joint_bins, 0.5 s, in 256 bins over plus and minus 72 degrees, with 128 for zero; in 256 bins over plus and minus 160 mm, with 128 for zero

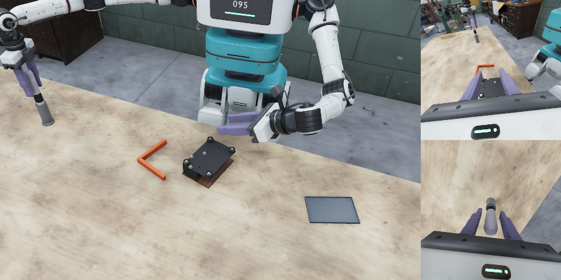R joints 83 71 -79 43 -95 92 53, 422 -683 161, -1 1 -100, -99 -15 0, 52. L joints 49 23 -27 75 -79 98 -69, 489 53 225, -25 -85 -47, -96 28 0, 50. Torso joints 358. Base. Camera 1271 244 918, -70 -22 -68, -29 96 -1

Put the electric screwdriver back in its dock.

142 125 133 124 116 143 126 104 126 127 129 127 126 128 126 100 137 128 128 128
